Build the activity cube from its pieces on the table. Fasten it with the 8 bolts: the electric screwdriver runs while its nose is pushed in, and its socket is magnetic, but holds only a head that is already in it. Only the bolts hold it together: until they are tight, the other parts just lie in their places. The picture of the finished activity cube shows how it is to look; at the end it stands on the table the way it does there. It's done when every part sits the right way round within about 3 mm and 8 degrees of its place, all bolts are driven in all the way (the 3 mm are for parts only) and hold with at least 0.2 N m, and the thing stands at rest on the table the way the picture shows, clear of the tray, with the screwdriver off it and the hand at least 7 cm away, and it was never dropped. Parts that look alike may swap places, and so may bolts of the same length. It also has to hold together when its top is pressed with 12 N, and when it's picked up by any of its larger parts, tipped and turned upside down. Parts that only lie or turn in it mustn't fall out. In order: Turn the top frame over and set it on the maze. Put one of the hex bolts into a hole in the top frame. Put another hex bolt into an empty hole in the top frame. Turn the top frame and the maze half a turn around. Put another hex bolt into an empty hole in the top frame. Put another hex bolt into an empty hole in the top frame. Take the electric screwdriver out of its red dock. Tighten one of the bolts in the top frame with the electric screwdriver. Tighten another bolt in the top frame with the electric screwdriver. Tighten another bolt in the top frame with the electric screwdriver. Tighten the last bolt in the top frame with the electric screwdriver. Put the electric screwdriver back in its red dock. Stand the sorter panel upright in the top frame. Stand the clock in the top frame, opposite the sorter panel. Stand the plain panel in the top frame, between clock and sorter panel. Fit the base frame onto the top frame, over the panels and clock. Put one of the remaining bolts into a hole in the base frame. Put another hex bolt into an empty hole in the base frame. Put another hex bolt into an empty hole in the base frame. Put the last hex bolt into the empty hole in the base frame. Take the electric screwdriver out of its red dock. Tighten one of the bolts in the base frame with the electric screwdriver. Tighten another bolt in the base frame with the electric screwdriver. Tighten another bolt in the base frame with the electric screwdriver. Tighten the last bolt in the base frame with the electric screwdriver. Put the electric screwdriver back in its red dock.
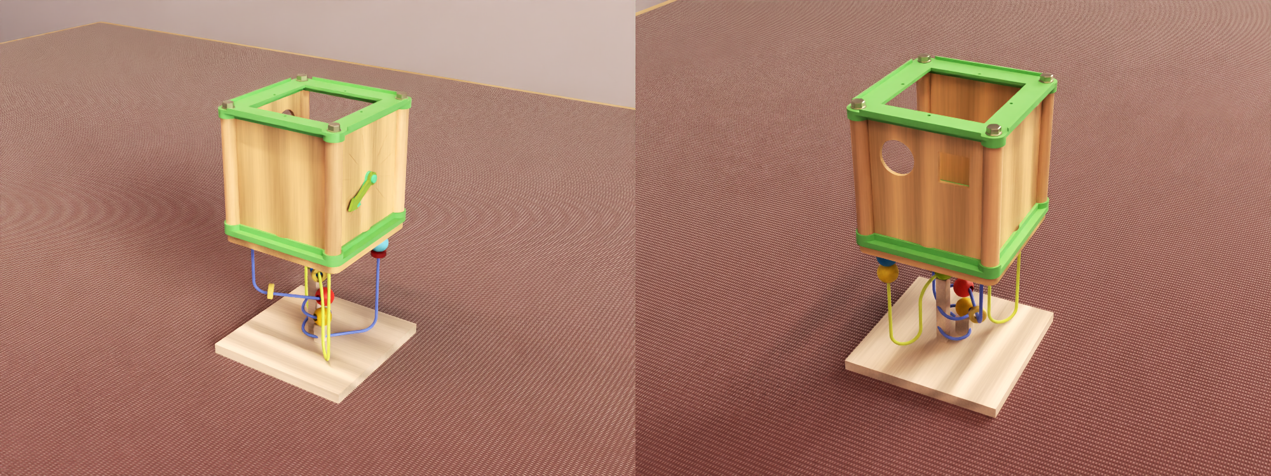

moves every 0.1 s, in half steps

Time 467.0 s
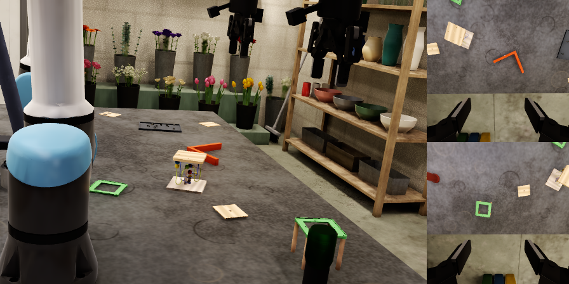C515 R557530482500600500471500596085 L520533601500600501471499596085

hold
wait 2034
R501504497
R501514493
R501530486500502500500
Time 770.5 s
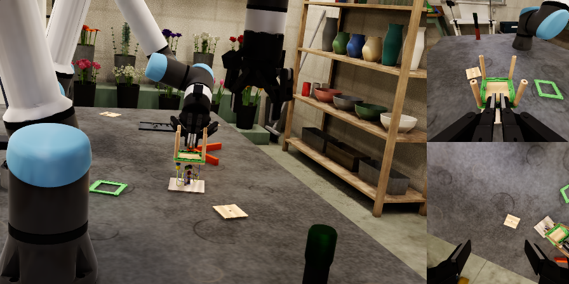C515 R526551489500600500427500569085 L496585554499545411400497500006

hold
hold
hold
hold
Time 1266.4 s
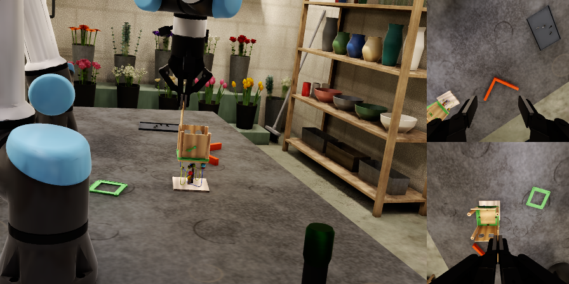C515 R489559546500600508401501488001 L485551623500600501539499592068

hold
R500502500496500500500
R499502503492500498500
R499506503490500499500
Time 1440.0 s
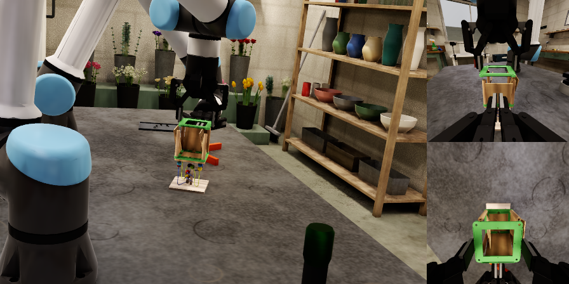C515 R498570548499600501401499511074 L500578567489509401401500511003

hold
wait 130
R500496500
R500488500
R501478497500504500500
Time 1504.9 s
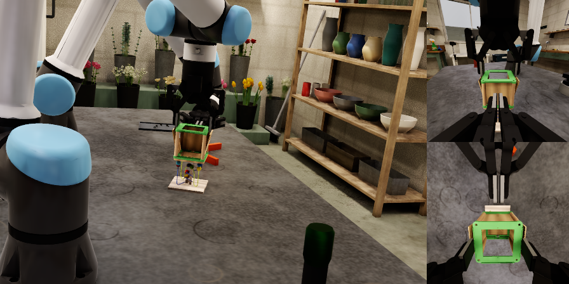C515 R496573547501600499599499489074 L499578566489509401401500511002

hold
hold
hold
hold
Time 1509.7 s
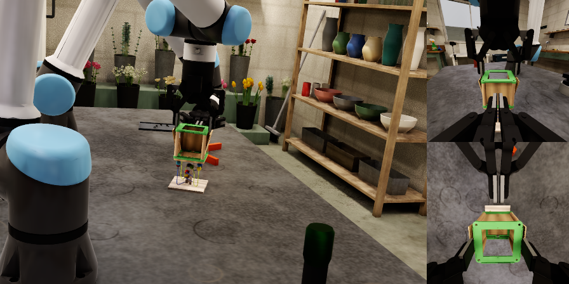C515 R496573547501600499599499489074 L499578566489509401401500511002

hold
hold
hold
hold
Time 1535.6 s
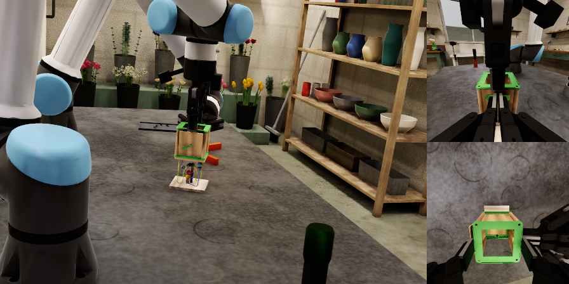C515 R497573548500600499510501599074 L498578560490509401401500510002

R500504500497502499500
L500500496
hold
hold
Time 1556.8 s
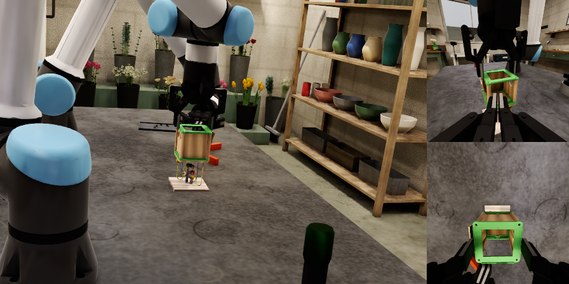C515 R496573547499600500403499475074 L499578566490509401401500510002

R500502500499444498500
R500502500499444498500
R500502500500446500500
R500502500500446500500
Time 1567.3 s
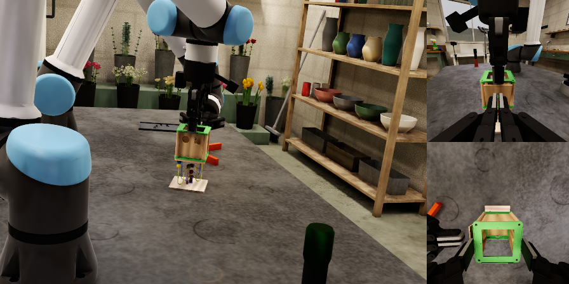C515 R496573547500600499491499400074 L499578566490509401401500510002

R500502500503502501500 L501500488
R500502500504502500500 L500500487498498501500
R498502501506502499500 L499500485
R498502501507502501500 L499500485
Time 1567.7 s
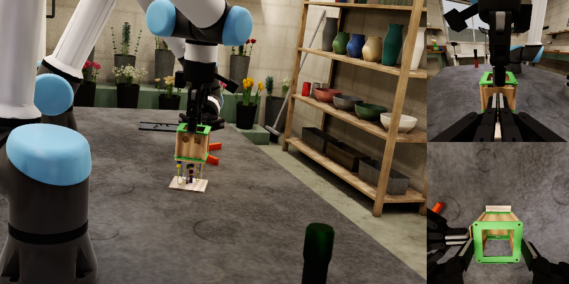C515 R496573547500600501491501400074 L498578563491508401400499509002

L498500488
R500502500504502500500 L498500492
L498500492
R498504501503502501500 L499500494
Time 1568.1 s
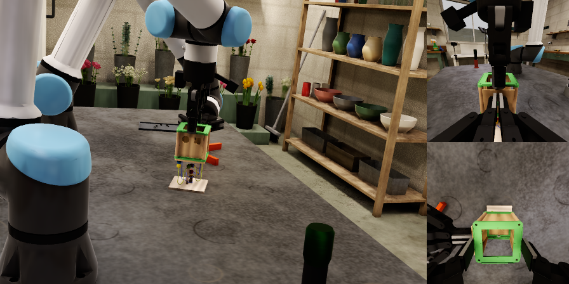C515 R496573547500600504491504400074 L498578561491508401400500509002

R498504501 L500500496
hold
hold
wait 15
R499502503
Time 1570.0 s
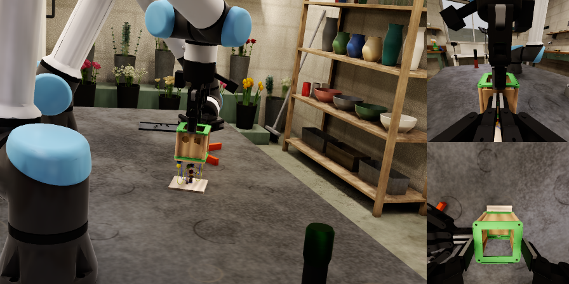C515 R496573547500600504491504401074 L498578560491508401400500509002

R500502504498502501500
R501500506
R501500506498502501500
R500500504
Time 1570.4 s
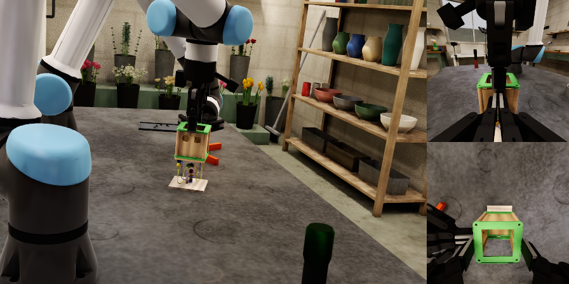C515 R497573548500600502490501401074 L498578560491508401400499509002

R500500504498500501500
hold
R501502502498500501500
R501502502498500501500
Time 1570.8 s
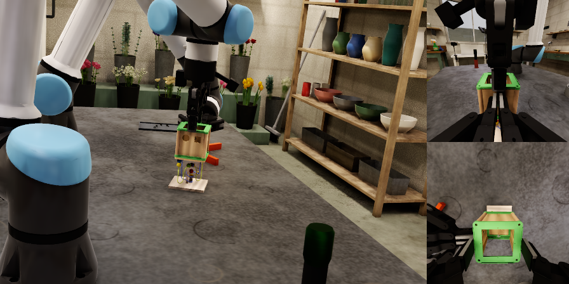C515 R497573548500600500490500400074 L498578560491508401400500509002

R498502501496500502500
R500504500496500500500
hold
R500504500496500502500
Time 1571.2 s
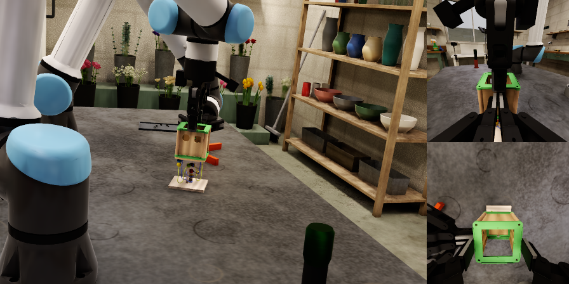C515 R497573549500600498490498400074 L498578560491508401400500509002

L499500498
L501500497
R499504498498502501500 L500500496
hold
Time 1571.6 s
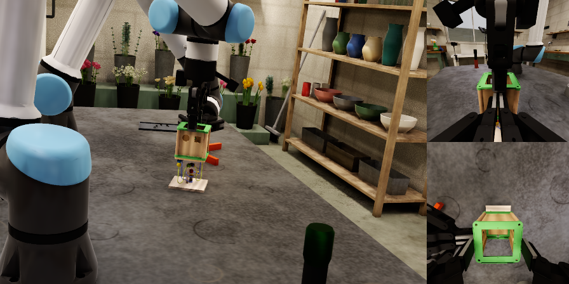C515 R497573548499600498490498401074 L498578560491508401400500509001

hold
L500500496
hold
L500500496
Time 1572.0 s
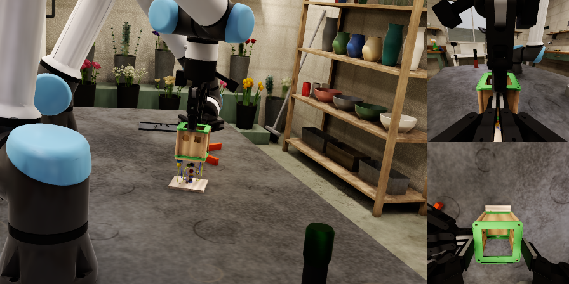C515 R496573548499600497490497401074 L498578559491508401400499509002

hold
hold
L499500498
R499500503500500500500
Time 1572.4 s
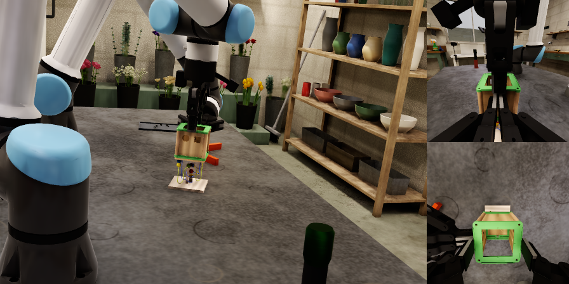C515 R496573548499600497490497401074 L498578559491508401400500509002

L500500500
L502502504
R501502502 L502502508
R502502499 L502500517
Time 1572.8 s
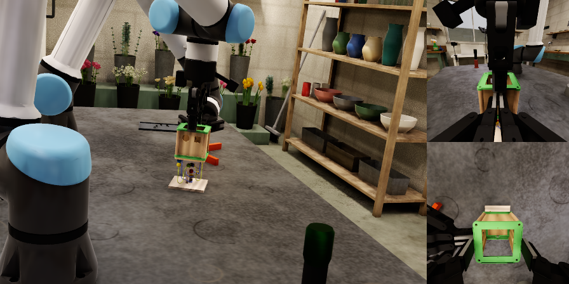C515 R496573548499600496490496401074 L498578560491508401400499509002

R500502496 L502498521
R500504496503500501500 L501498522
R500504496503500501500 L500500521
R500504496 L502500517
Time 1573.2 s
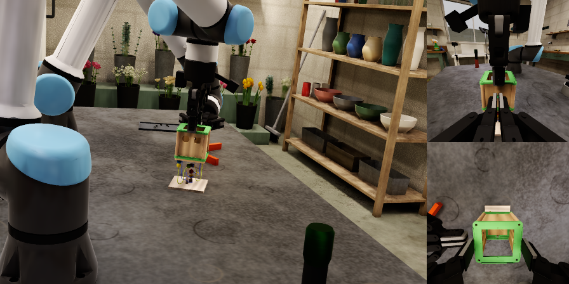C515 R496573548499600499490498400074 L499578565491508401400500509002

L501500511
R499502498500500500500
R500502500
hold
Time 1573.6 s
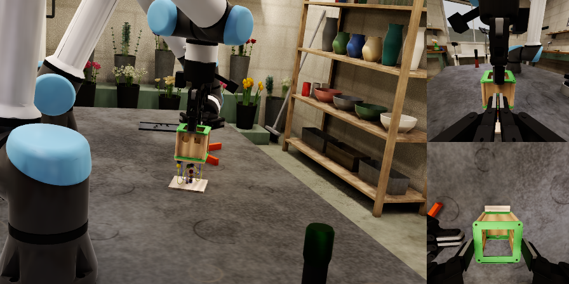C515 R496573547499600499490499400074 L499578566491508401400500509002

hold
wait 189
R499502498500502500500
R499502498500506500500
R500502500498514501500
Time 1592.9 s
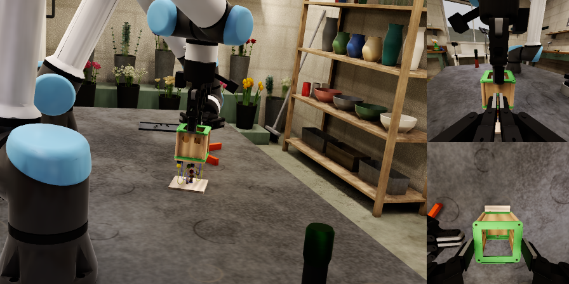C515 R497573547500600499489499401074 L499578566491508401400500509002

R498502501500524500500
R500502500500532500500
R500502500500534500500
R501504502500532500500
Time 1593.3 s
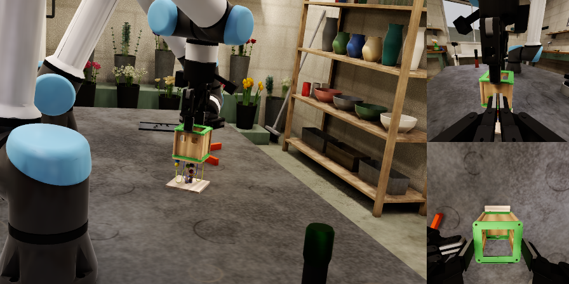C515 R496573548499600499469499405074 L499578566491508401400500509002

R499504498498524501500
R499504498501514502500
R500504500500508500500
hold
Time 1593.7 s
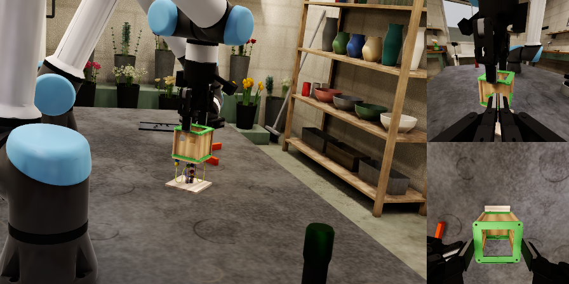C515 R497573548499600499457499410074 L499578566491508401400500509002

hold
hold
hold
R499502498500500500509
hold
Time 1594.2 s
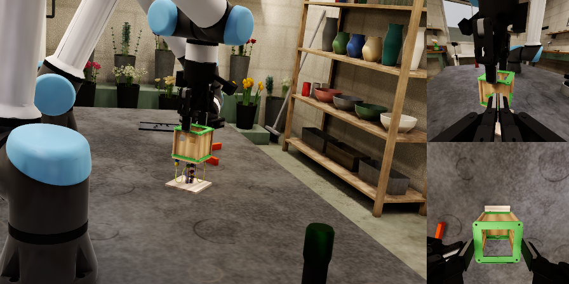C515 R497573547499600499457499410074 L499578566491508401400500509002

R499504498500500500514
hold
hold
hold
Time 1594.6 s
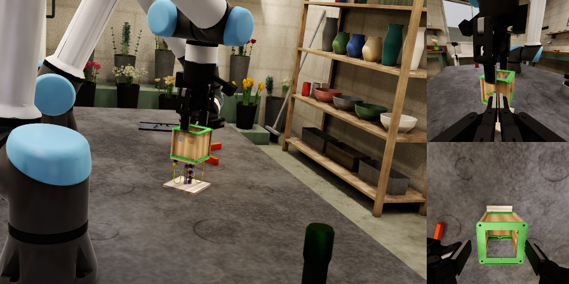C515 R496574547499600499457499410085 L499578566491508401400500509002

hold
R501500502
hold
hold
hold
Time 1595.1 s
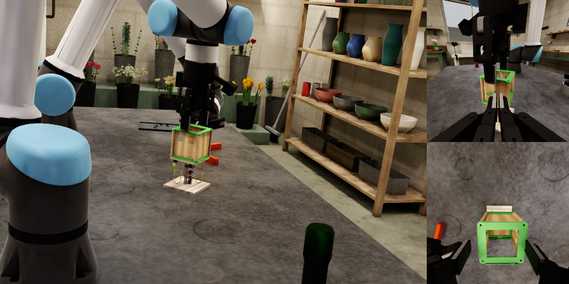C515 R496574547499600499457498410085 L499578566491508401400500509002

hold
hold
hold
hold
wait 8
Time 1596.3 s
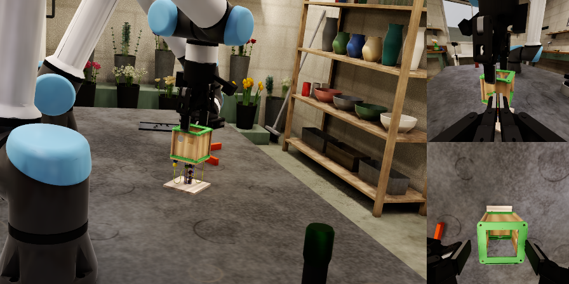C515 R496574547499600499457498410085 L499578566491508401400500509002

hold
hold
hold
hold
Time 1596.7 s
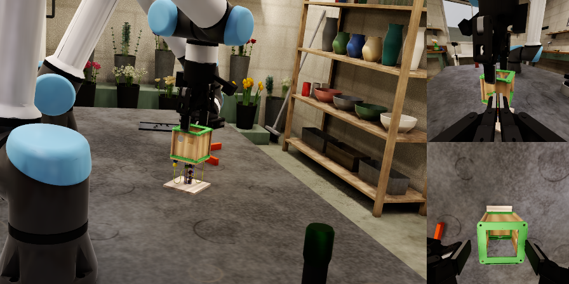C515 R496574547499600499457499410085 L499578566491508401400500509002

R499502498
hold
R496502497
R498500496
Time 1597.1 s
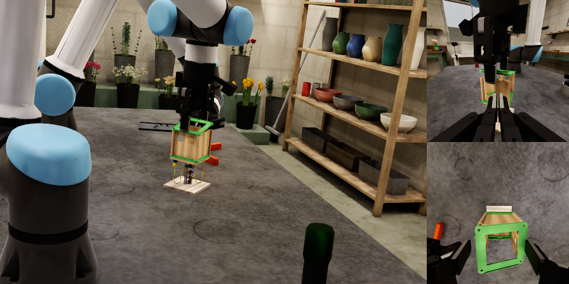C515 R496574547499600499457499410085 L499578566491508401400500509002

R498500496
R498500496
R497502495
hold
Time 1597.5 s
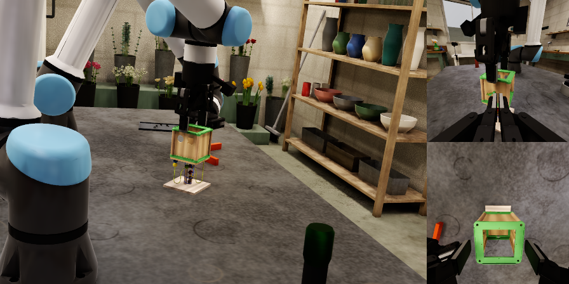C515 R496574546499600499457499410085 L499578566491508401400500509002

R498500496
hold
hold
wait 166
L501500502502500499500
